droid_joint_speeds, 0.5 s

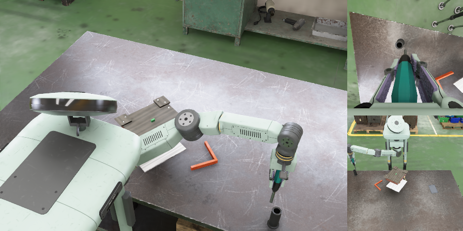R joints 43 113 93 51 69 102 74, 442 -602 253, 0 1 -100, -18 98 1, 27. Torso joints 615. Base. Camera -530 -610 1448, 67 29 -69, 39 -92 -1

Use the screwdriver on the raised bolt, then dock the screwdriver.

[0.23, -0.04, 0.07, -0.29, 0.05, 0.02, -0.09, 1.00, 0.000, 0.000, 0.000, 0.000]
